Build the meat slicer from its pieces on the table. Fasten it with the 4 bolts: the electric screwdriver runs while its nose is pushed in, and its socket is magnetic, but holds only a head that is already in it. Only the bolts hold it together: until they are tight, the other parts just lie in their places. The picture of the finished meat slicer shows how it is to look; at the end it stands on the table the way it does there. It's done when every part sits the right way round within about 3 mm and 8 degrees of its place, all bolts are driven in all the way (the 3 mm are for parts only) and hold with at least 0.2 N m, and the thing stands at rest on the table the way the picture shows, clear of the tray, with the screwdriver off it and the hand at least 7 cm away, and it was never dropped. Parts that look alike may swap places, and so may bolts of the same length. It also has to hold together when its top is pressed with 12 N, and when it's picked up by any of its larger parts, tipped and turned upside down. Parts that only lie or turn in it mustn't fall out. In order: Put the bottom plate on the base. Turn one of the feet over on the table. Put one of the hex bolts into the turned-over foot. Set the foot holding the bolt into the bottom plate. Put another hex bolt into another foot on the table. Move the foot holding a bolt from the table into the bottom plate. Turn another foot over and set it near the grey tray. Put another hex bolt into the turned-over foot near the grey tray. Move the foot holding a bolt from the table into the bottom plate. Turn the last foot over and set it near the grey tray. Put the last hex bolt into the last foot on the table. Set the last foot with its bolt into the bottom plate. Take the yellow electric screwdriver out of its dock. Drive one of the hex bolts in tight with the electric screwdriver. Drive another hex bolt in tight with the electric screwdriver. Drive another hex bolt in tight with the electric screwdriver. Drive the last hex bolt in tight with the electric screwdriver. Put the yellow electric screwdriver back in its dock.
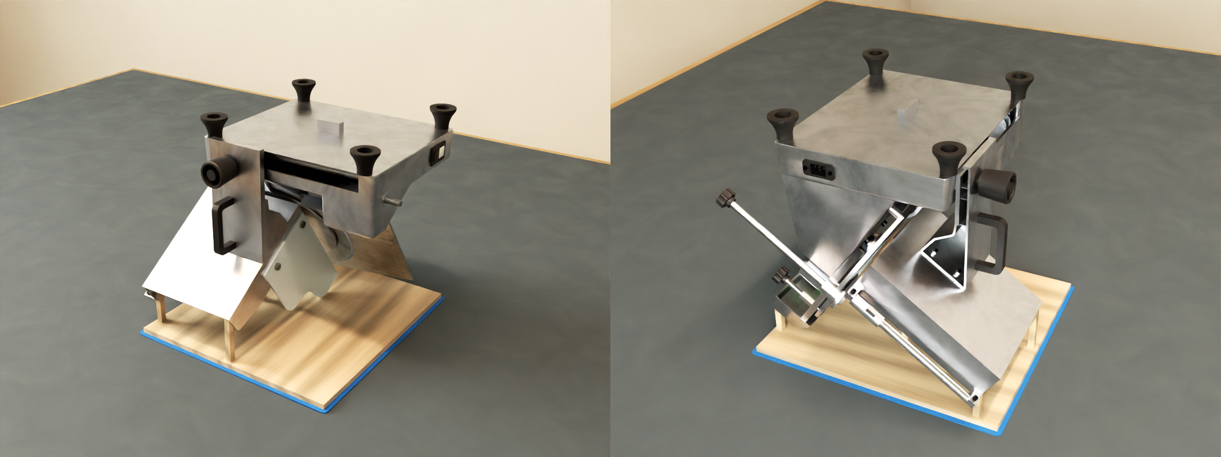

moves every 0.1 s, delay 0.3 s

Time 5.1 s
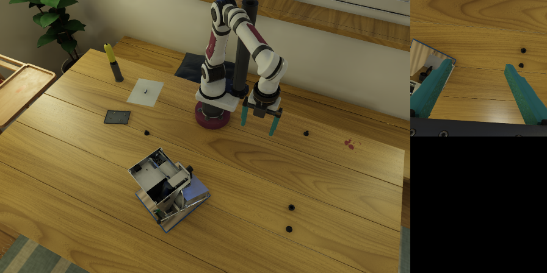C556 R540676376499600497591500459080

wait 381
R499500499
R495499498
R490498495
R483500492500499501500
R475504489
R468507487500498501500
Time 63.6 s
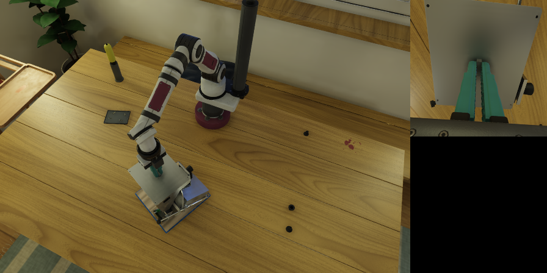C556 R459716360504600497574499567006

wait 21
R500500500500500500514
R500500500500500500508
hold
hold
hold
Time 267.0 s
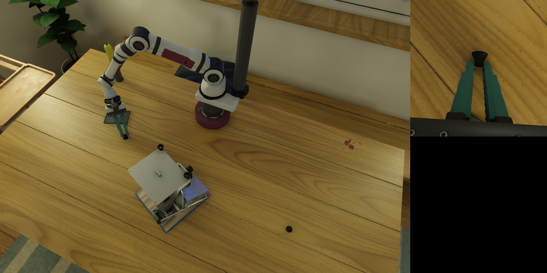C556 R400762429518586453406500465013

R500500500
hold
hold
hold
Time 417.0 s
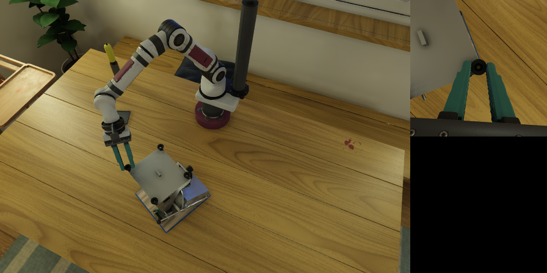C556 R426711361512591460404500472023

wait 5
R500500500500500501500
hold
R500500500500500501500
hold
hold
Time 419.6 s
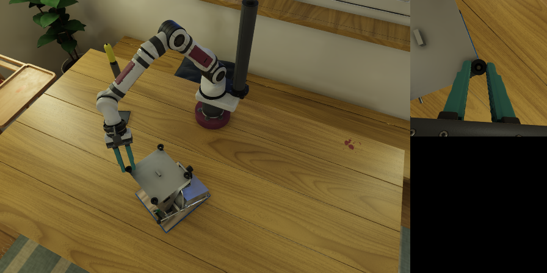C556 R426714361511591460404499472023

hold
hold
hold
hold
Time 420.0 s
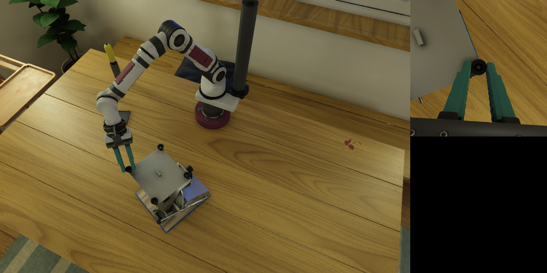C556 R426714361511591460404499472023

hold
hold
hold
hold
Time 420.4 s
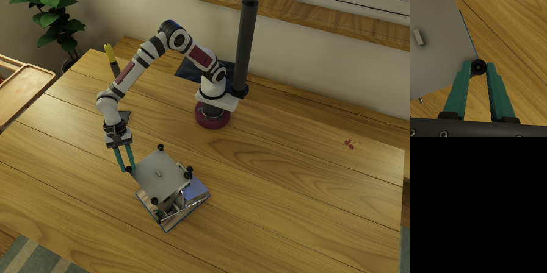C556 R426714361511591460404499472023

hold
hold
hold
hold
hold
R500500500500500500504
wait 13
R500500500500500500515
R500500500500500500513
hold
hold
hold
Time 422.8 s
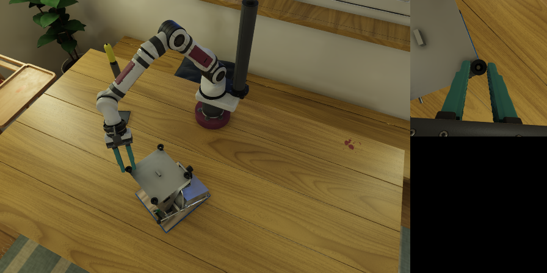C556 R426714361511591460404499472033

hold
hold
hold
hold
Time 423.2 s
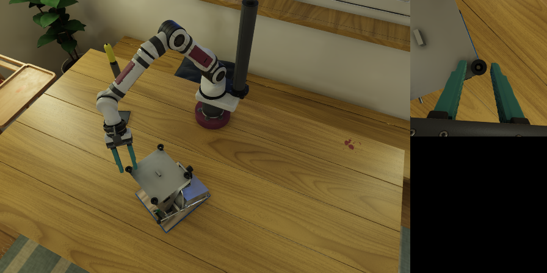C556 R426714361511591460404499472036

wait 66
R500498500
R500495500
R500492500
R500488500
R500484501
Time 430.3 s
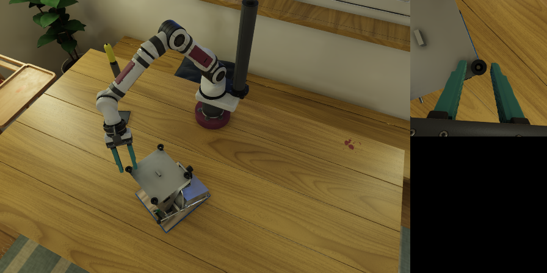C556 R426713361511591460404499472036

R499480504500502499500
R496477511500504498500
R492477523499507497500
R490481535499510495500
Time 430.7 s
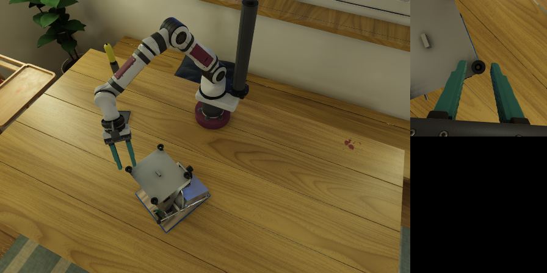C556 R426708361510591460404499472036

R489489543498513493500
R488495547498515493524
R487499548498516494500
R486501548498516496500
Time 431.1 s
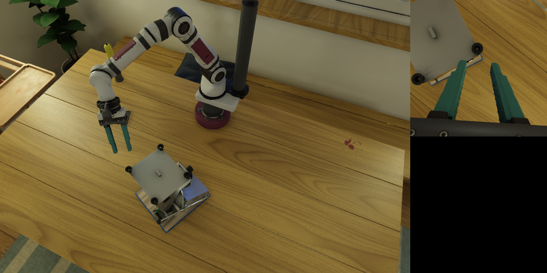C556 R422698374510590457401504485036

R484502548497514497500
R483503549497513498500
R483504549497513500500
R483504549497513501500
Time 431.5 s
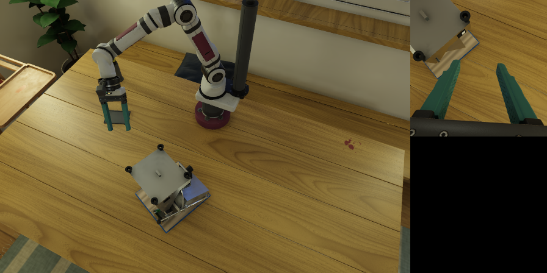C556 R417697395506586450401512508060

R483503549497513502500
R485503550497513503500
R487504551498513503500
R488504551499512504500
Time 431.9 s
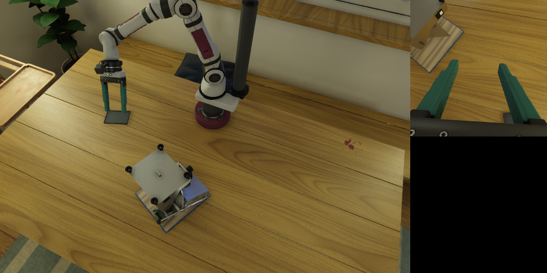C556 R409699417496582444405513527060

R490504552499512505500
R492504553499513505500
R494505553499513505500
R497505553500513505500
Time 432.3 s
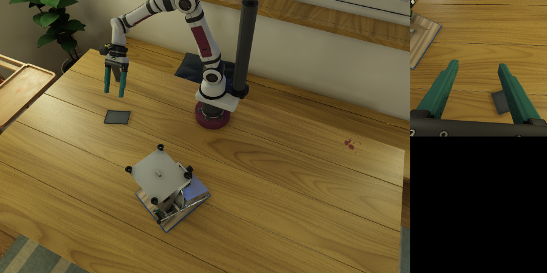C556 R404700440480579442410510544060

R498505553500514506500
R499505553500514507500
R500505554500515507500
R500505553499516507500
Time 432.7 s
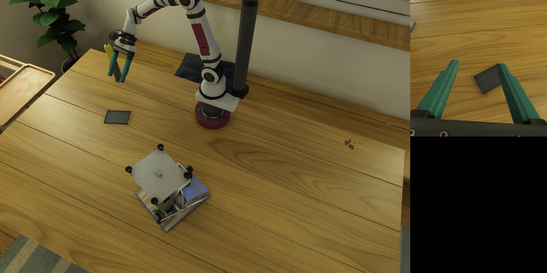C556 R402701464463575445420504560060

R500506552499517507500
R499508551499517507500
R497510549499517507500
R493511545498518507500
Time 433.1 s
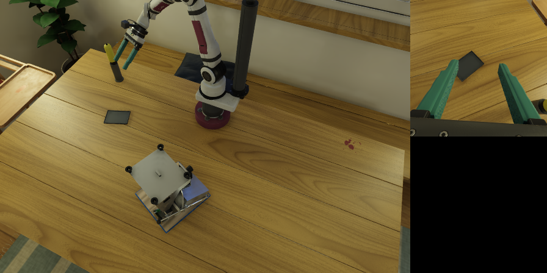C556 R402702487443568454436498577060

R489514541497518507500
R485518538496518506500
R483523538496518505500
R482527535497517504500
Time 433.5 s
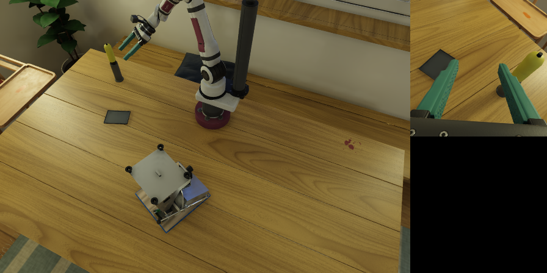C556 R401706506428560466455496589060

R480530528498515502500
R479529519499511501500
R480524509500507500500
R482517503501504500500
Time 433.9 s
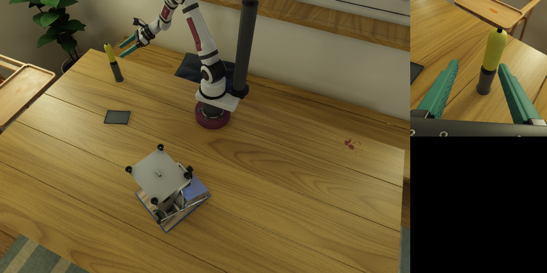C556 R394717523416552484481500598060

R485510500
R486506498
R486504499
R487503499
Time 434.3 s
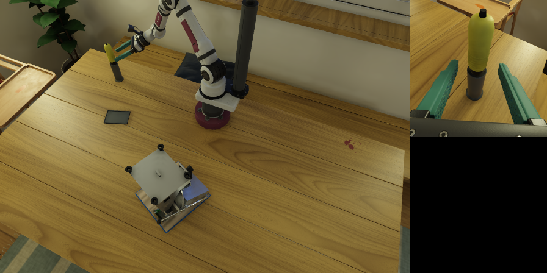C556 R386725527415551490489500599060

R488503499
R489503499
R490502499
R492502499
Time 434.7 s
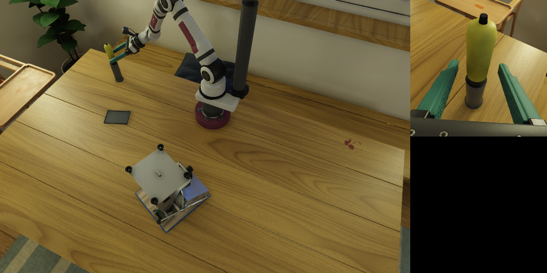C556 R379727526415552491489500599060

R495501499
R497500500
hold
hold
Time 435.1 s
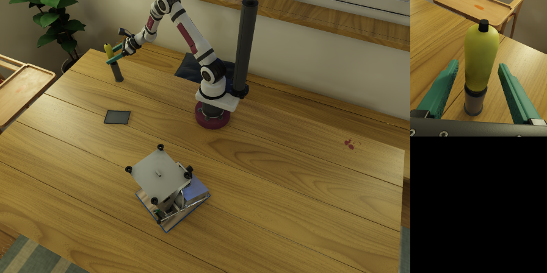C556 R375728526415552491489500599060

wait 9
R501501499
hold
R501501500
R502501500
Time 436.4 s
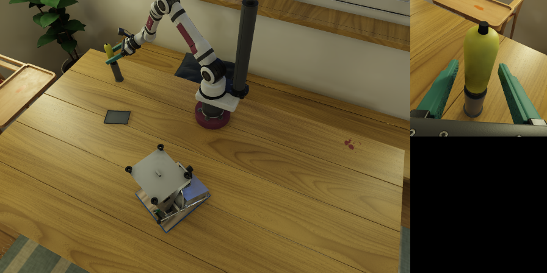C556 R375728526415551491489500599060

hold
hold
hold
hold
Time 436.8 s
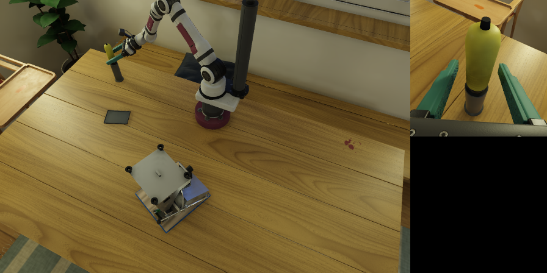C556 R376729526415552491489500599060

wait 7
R500500500500500500460
R500500500500500500460
R500500500500500500460
R500500500500500500460
R500500500500500500463
hold
hold
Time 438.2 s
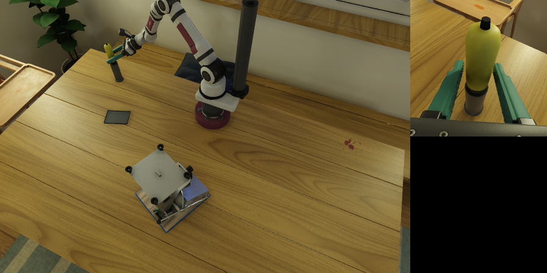C556 R376729526415551491489500599037

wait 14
R500499500
R500496500
R500490500
R500482500
R500476500
R500470500
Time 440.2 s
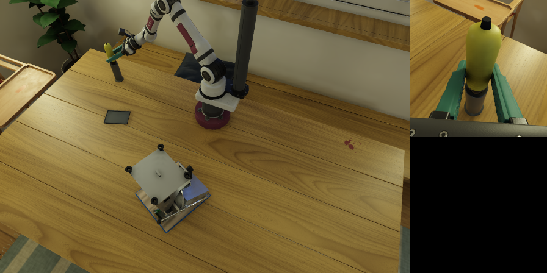C556 R376729526415552491489500599033

R500466500
R499464501
R499464500
R500465500
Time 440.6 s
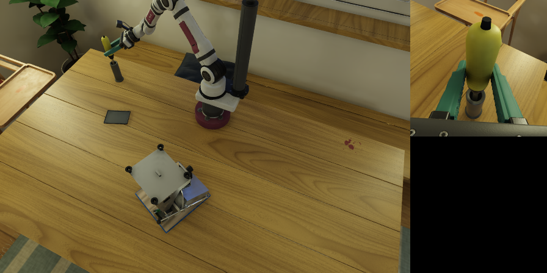C556 R376719525415552491489500599033

R498467497500499501500
R495472484500496501500
R492477469500492501500
R492481458500489501500
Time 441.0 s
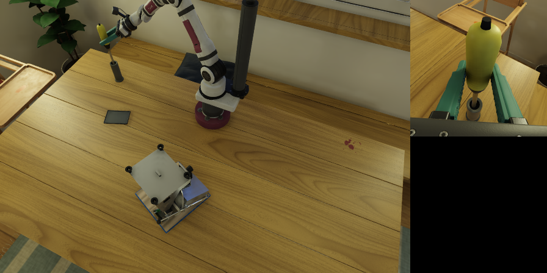C556 R376701525415552491489500599033

R492484452500487501500
R494486450499487501500
R497487448499486501500
R499489448500486501500
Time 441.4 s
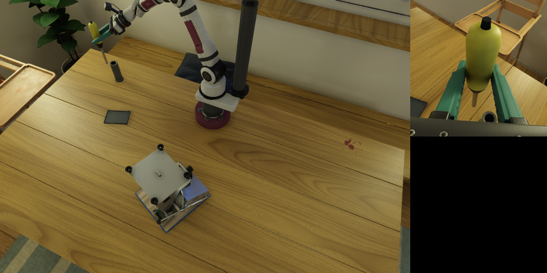C556 R372692511416551480477499597033

R501489449500486501500
R504489449499486501500
R506489448499486501500
R508490448499486501500
